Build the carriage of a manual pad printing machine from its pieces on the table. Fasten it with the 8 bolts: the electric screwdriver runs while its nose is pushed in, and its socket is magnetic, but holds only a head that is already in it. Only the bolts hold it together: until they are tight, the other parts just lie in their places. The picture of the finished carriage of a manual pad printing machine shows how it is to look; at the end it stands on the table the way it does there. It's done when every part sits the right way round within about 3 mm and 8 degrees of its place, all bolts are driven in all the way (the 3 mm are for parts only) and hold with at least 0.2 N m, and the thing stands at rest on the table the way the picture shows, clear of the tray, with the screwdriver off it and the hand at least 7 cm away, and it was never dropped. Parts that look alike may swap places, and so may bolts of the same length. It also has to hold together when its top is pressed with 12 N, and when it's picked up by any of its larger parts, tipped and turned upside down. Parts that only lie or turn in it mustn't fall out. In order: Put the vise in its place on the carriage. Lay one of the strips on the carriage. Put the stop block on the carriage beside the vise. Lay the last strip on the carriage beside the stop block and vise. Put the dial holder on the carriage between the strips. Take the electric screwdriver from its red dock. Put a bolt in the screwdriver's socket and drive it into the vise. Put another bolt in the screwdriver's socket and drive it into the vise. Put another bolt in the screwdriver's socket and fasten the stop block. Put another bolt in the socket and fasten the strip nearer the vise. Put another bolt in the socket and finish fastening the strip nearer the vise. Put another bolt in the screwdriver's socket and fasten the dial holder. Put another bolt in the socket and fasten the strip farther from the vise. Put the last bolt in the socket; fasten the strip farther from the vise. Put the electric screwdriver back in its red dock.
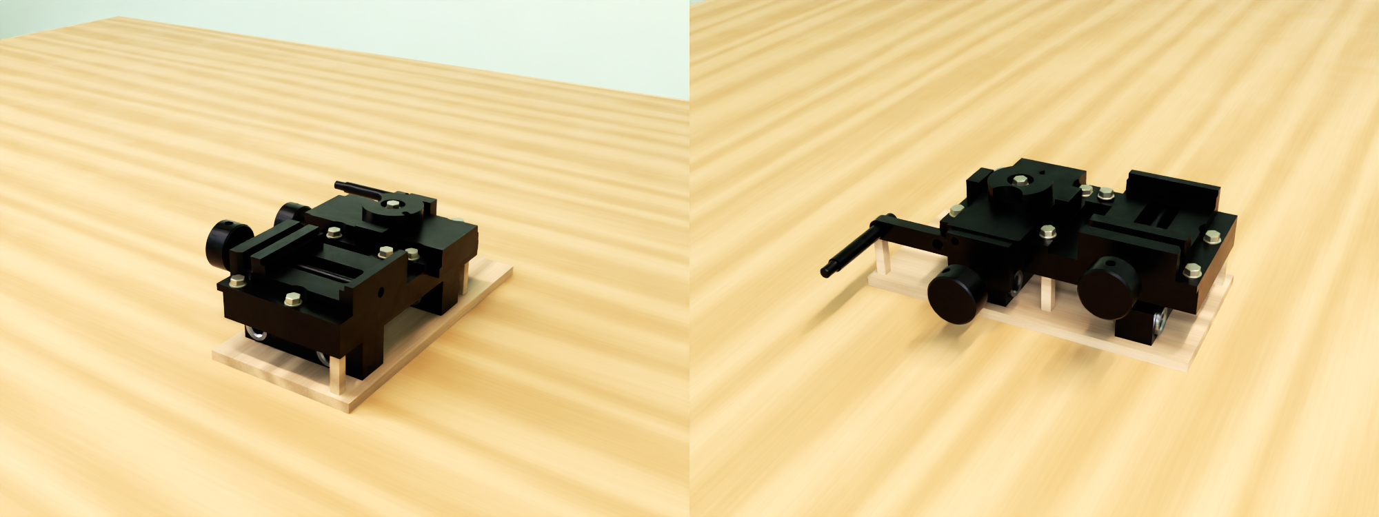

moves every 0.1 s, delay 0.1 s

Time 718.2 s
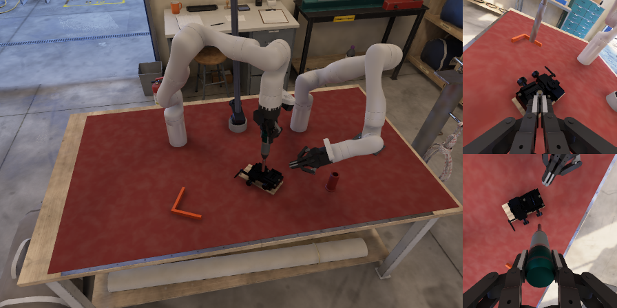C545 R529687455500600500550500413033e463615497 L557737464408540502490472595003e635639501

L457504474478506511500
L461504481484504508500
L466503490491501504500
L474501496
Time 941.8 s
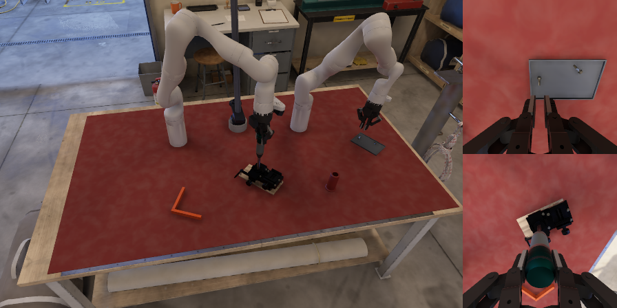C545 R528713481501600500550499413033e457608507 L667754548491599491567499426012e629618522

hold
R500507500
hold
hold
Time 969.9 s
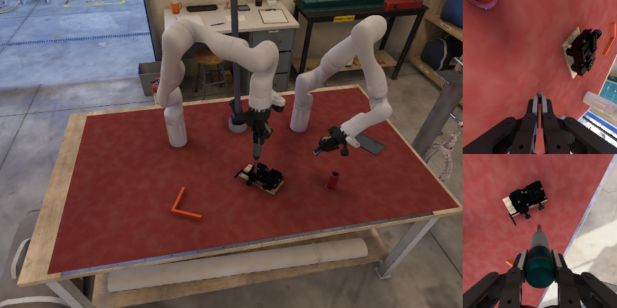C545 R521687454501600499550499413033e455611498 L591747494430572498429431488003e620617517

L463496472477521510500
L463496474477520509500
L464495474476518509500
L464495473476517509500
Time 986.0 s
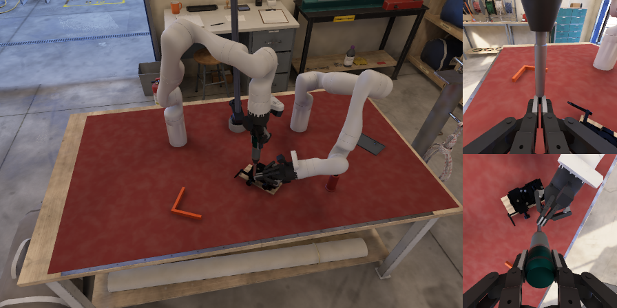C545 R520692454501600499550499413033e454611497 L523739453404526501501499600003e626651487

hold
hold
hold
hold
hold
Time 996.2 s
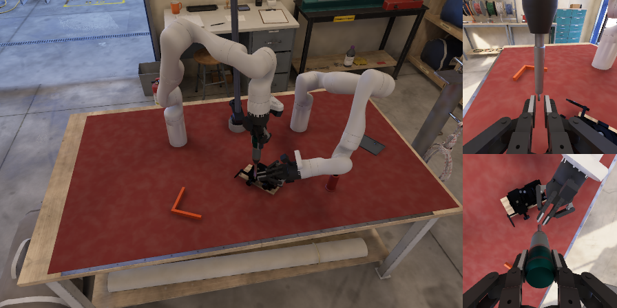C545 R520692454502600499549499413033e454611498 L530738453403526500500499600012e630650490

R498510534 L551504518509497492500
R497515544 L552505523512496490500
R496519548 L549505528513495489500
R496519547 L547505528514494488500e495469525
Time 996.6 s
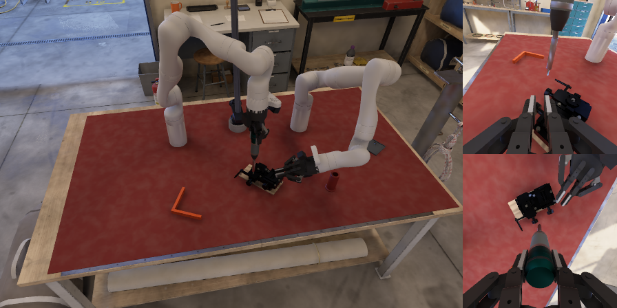C545 R520698469502600499550498413033e449606507 L551740461407537500494486599012e634639500

R497520535 L547506528514494487500
R498520519 L547505529514494487500
R499515505 L549506529513493487500
R500510501 L548507529513492487500
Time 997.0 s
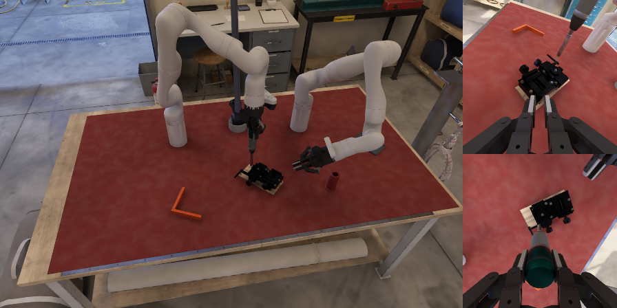C545 R519707481501600499550498413033e449604511 L571742473416554500480469593012e632628510

R500505500 L549507528513491487500
R500504500 L548505528513491487500
R500502500 L549504528512490487500
R500502500 L549504529511490487500e488484516
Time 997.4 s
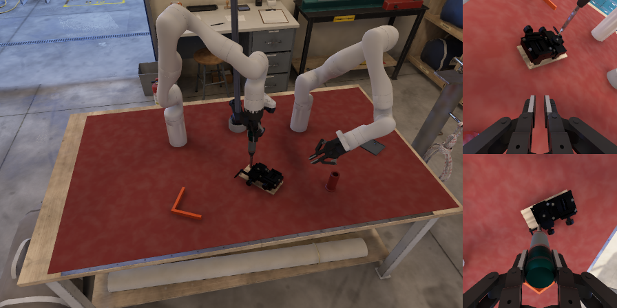C545 R519709481502600499550499413033e449605510 L592745485427568500461459582012e630620519

L549504529511490487500
L548505527510489487500
L548506528510488486500
L549505529509488486500
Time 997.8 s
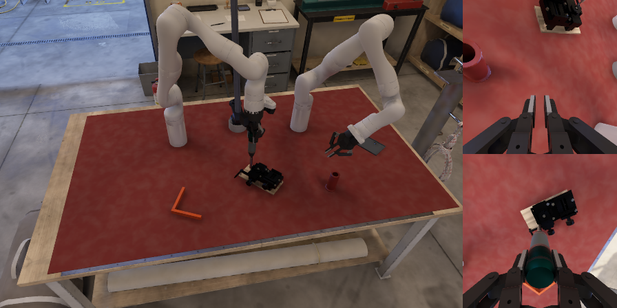C545 R519710481501600499550499413033e449605510 L613747496441580500441457568012e627615525

L549505529508488487500
L550505528508487487500
L549505528508487487500
L550504528507486486500e496496505
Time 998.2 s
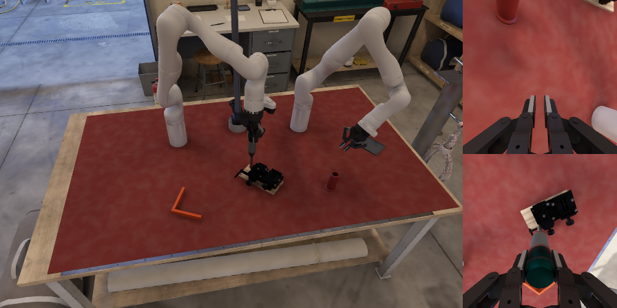C545 R519710481502600499550499413033e449605510 L634749508457590500422462550012e627613530

L549504528506486486500
L548505527505486487500
L549505528504486487500
L550504529504485486500
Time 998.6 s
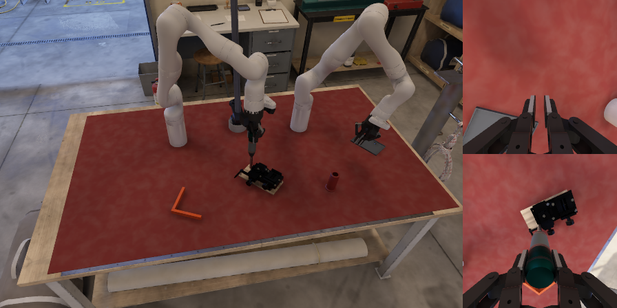C545 R519710481502600499550499413033e449605510 L655751520474597500408475529012e628612532

L549503529503485486500
L549503529502485487500e506502501
L544504526502487488500
L535504519501490490500
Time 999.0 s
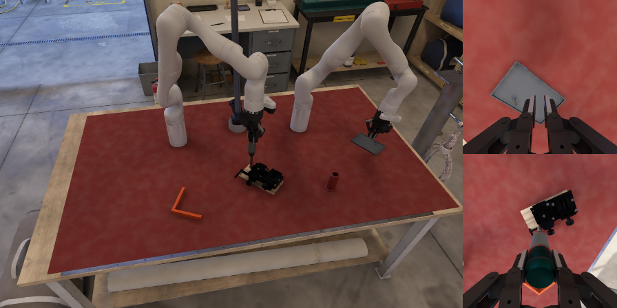C545 R519710481502600499550499413033e449605510 L676752532492600500401492507012e630613533

L522503511500494494500
L510501504500497497500
hold
hold
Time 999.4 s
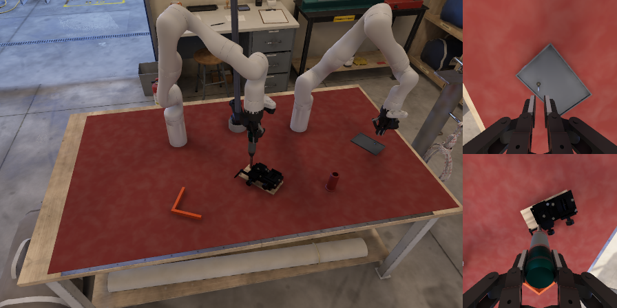C545 R519710481502600499550499413033e449605510 L684753536499600500400499499012e632613534

hold
hold
hold
hold
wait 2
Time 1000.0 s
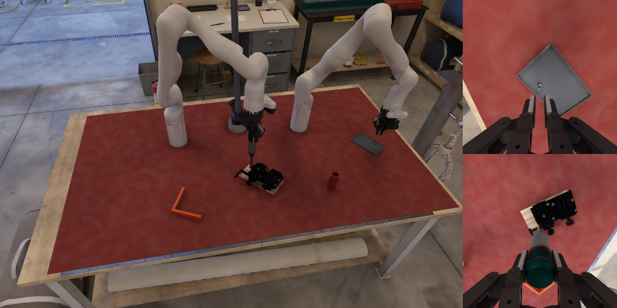C545 R519710481502600499550499413033e449605510 L684753536500600500400500499012e632613534

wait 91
R500500500
R499501499
R499501499
R499501499
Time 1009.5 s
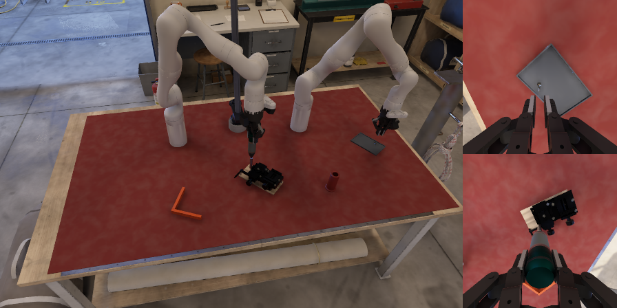C545 R518711481502600499550499413033e449605510 L684753536500600500400500499012e632613534

R500501500
R500501500
R500501500
R500502500
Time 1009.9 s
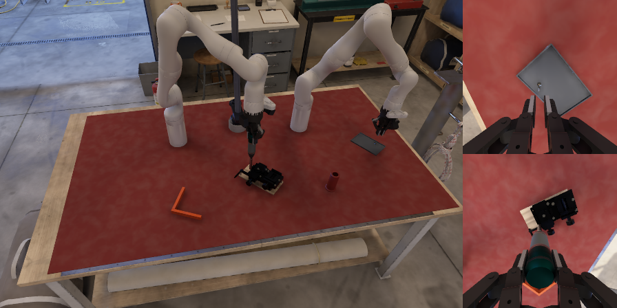C545 R518711481502600499550499413033e449605510 L684753536500600500400500499012e632613534

R500502500
hold
hold
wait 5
R500500500
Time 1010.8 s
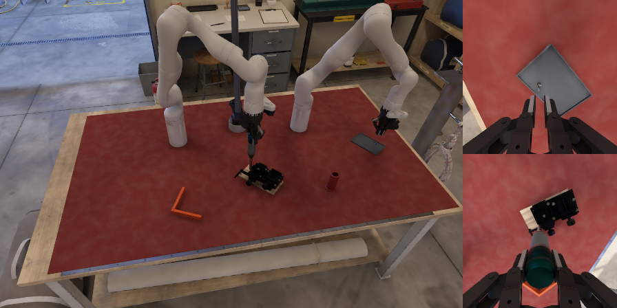C545 R518712481501600499550499413033e449605509 L684753536500600500400500499012e632613534

R500502500
R500505499
R500507499
R500507500
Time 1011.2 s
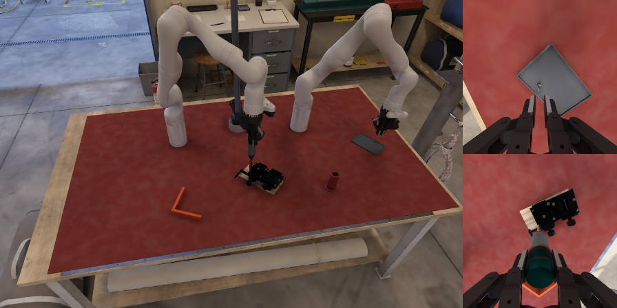C545 R518714481501600500550499413033e450605509 L684753536500600500400500499012e632613534

R500506500
R500507500
hold
R500506500
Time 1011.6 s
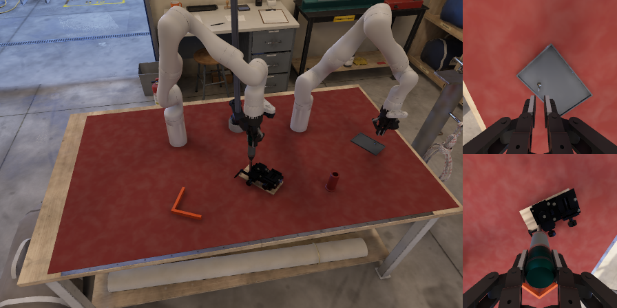C545 R518715481501600500550499413033e450606508 L684753536500600500400500499012e632613534

hold
R500506499
R500506499
R500507500
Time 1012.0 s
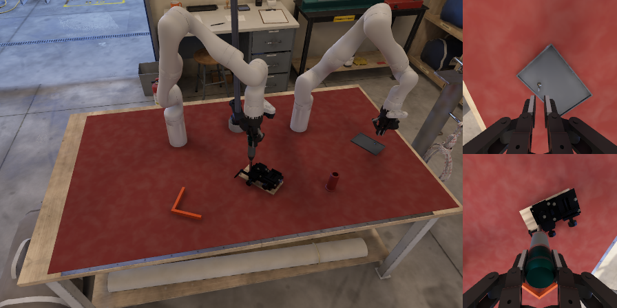C545 R519716481501600500550499413033e451606508 L684753536500600500400500499012e632613534

hold
hold
hold
R500507499
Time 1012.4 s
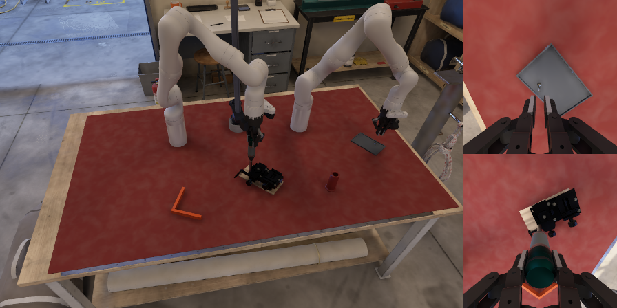C545 R519716481501600500550499413033e451606508 L684753536500600500400500499012e632613534

hold
hold
hold
R499507500
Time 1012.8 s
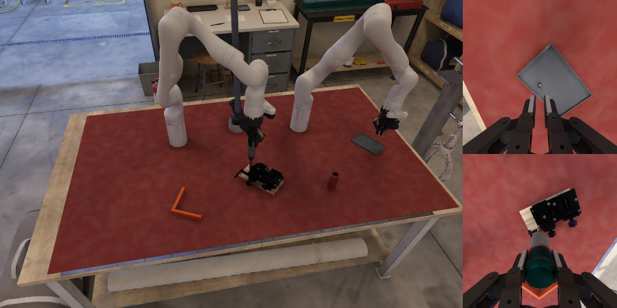C545 R519716481501600500550500413033e451606508 L684753536500600500400500499012e632613534

hold
hold
hold
hold
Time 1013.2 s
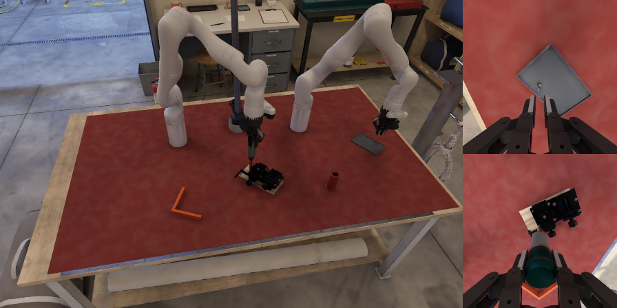C545 R519716481501600500550499413033e451606508 L684753536500600500400500499012e632613534

R500507500
hold
hold
hold
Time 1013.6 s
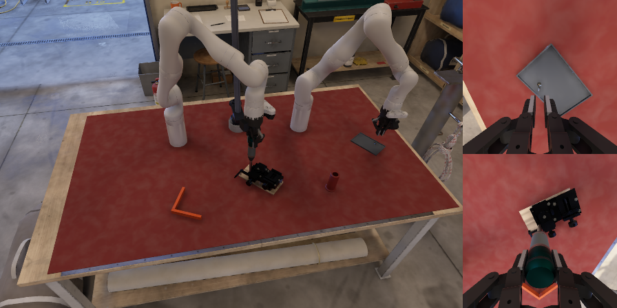C545 R519716481501600500550499413033e451606508 L684753536500600500400500499012e632613534

hold
R500507500
hold
hold
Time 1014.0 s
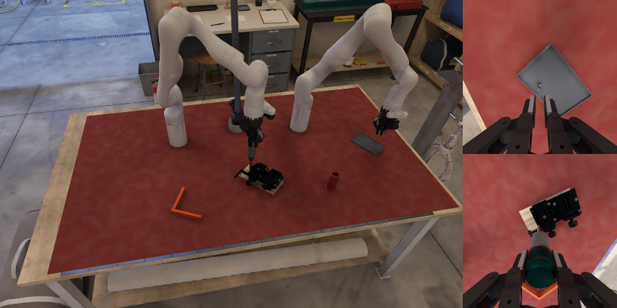C545 R519717481501600500550499413033e451606508 L684753536500600500400500499012e632613534

hold
R499507500
hold
hold
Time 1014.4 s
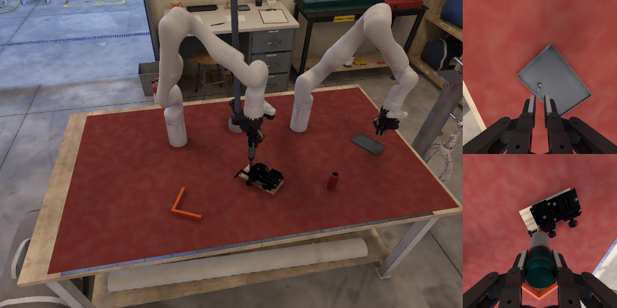C545 R519717481501600500550499413033e451606508 L684753536500600500400500499012e632613534

hold
hold
R500507500
hold
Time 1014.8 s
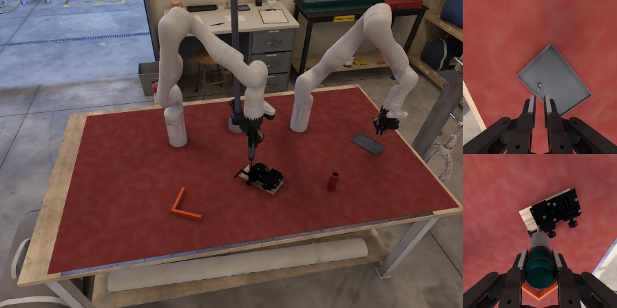C545 R519717481501600500550499413033e451606508 L684753536500600500400500499012e632613534

hold
hold
hold
hold
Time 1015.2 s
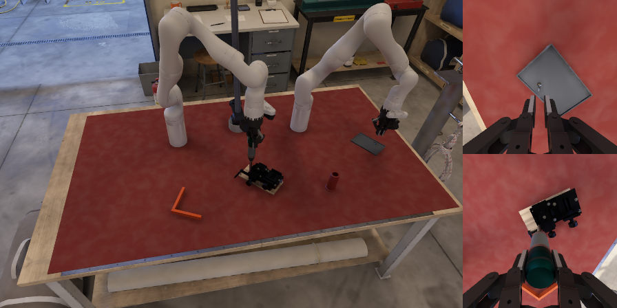C545 R519717481501600500550499413033e451606507 L684753536500600500400500499012e632613534

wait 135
R499505500 L500506500500500500503
R499502500 L500517500
R499498500 L499528500
R499494500 L500532499
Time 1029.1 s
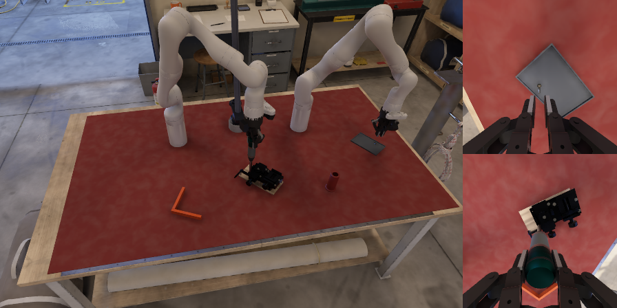C545 R519716481501600500550499413033e451606508 L684758536499600500400499499015e636616532

R499488500 L501527500
R500478500 L501517500
R501473500 L501509500
R501477500 L500505500
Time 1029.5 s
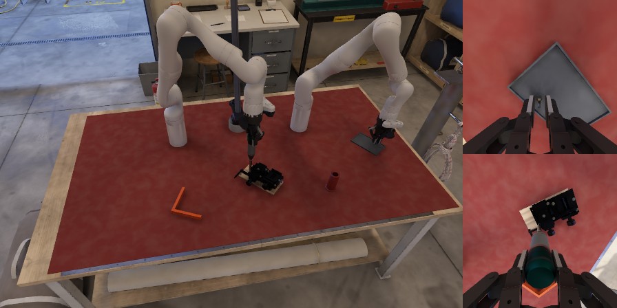C545 R518710481502600499550498413033e449604510 L684768536500600500400500499015e643621531

R501485500 L499503500
R501493500 L500502499
hold
hold
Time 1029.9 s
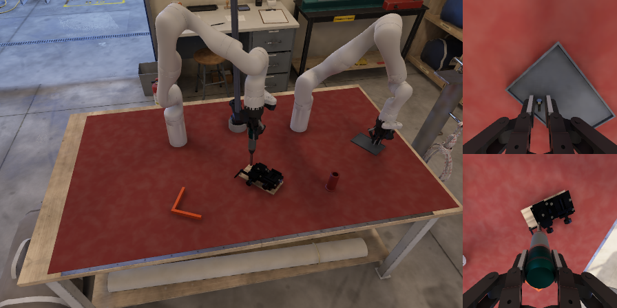C545 R519705481502600499550499413033e448604511 L684769536499600500400499499015e644621531

hold
L500500500500500500492
hold
L500500500
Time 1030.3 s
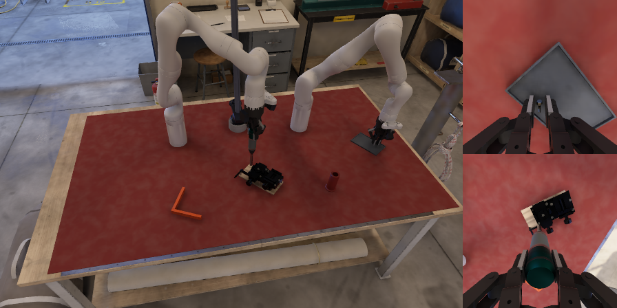C545 R519705481502600499550499413033e448604511 L684769536500600500400500499009e644621531

hold
L500499499
L499498499500500500497
L497498498
L495499497
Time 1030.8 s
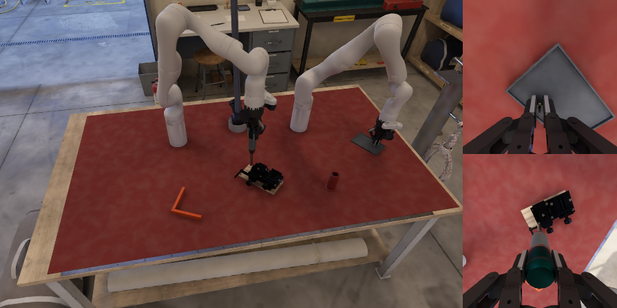C545 R519705481502600499550499413033e448604511 L683769535500600500400500499008e643621531

L494500496
L495501497
L497502499
hold
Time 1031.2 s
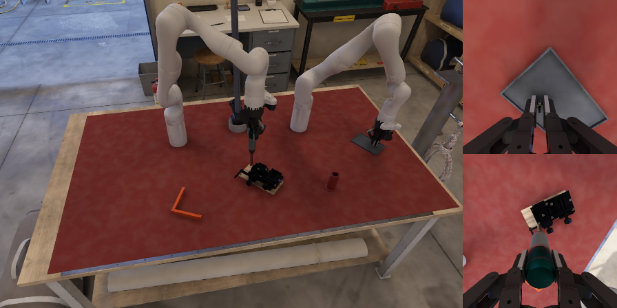C545 R519705481502600499550499413033e448604511 L682769534500600500400500500008e642621530

L499501500500500500507
hold
L500500500
hold
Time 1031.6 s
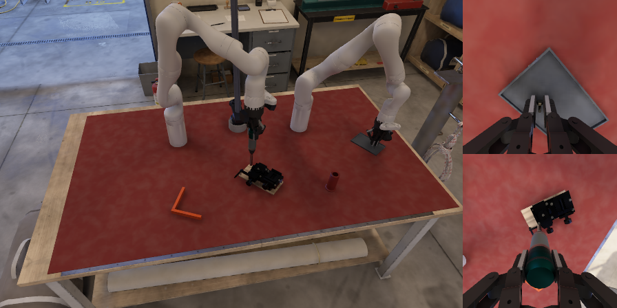C545 R519705481502600499550499413033e448604511 L681769534500600500400500500015e642621530

L500500501
L500500503
L500500506
L500500509
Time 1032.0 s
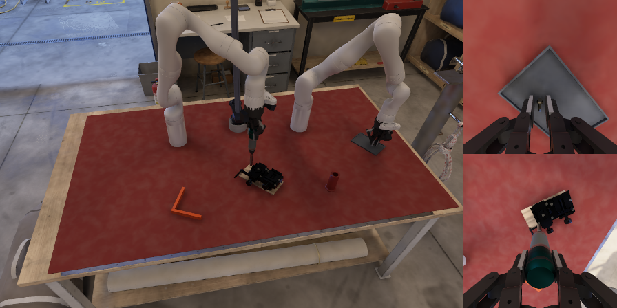C545 R519705481502600499550499413033e448604511 L681769535500600500400500499016e642620531

L500500508
L500501506
L501501503
hold
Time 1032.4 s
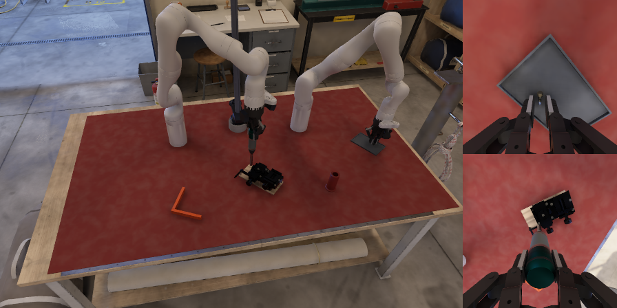C545 R519705481502600499550499413033e448604511 L681770538500600500400500500016e643620533

hold
L500500500500500500484
hold
hold
hold
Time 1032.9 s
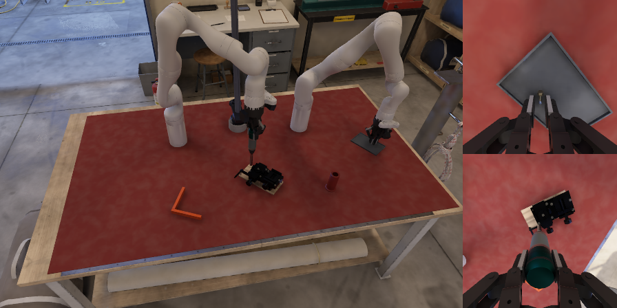C545 R519705481502600499550499413033e448604511 L681770538500600500400500500003e644620533

hold
hold
L500499500
L500492500
L501483500
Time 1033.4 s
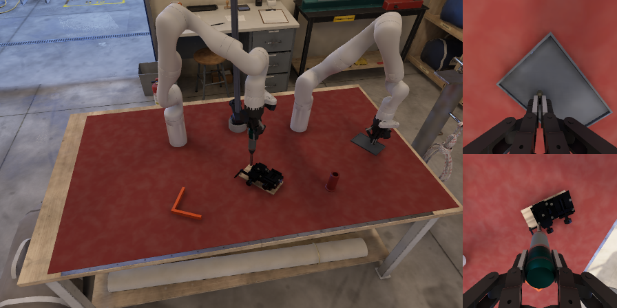C545 R519705481502600499550499413033e448604511 L681769538500600500400500500003e643620533

L501479499e483490499
L500481500
L500488500
hold
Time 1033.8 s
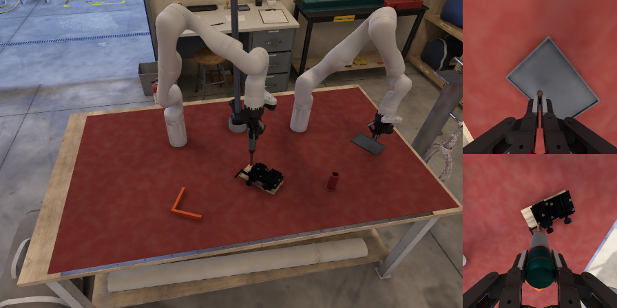C545 R519705481502600499550499413033e448604511 L682761538500600499400500500003e637616534

hold
hold
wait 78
R501497498 L498497499500501500500
R504491491 L492490495500503502500
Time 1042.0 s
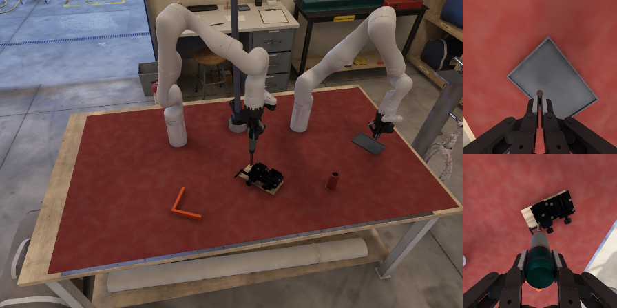C545 R519705481501600499550499413033e448604511 L682761538500600500400500500003e636616534

R508484482 L484484489501506505500
R512479473 L471483481501511509500
R514476468 L460484475501514512500
R514475468 L456485471501516513500
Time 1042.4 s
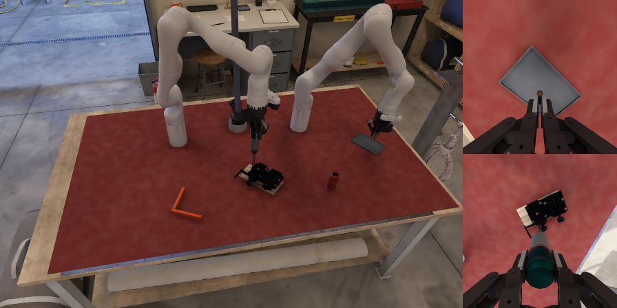C545 R522698472502600499550499413033e452607505 L672755533491600501401491511003e629612533

R514475471 L455486471500516514500e488500490
R514477473 L455485470499516515500
R512481476 L454484470498516515500
R507489483 L454485471497516515500
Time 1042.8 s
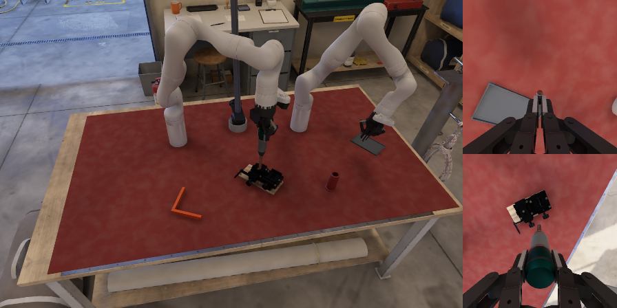C545 R528688460501600500550499413033e460613498 L653748520473596505410473534003e624611530

R504496492 L454486472497515516500
R503499497 L454487472496515516500
R501499498 L453488473495515516500
R500499498 L454489473494514516500
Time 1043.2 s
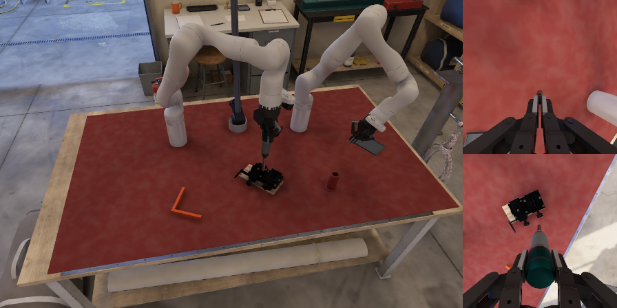C545 R530687456501600499550499413033e462615496 L634742509455589509427457554003e624613528

L454490473493514516500
L453492472492514516500e505511484
L452494471492513516500
L453495470491512517500
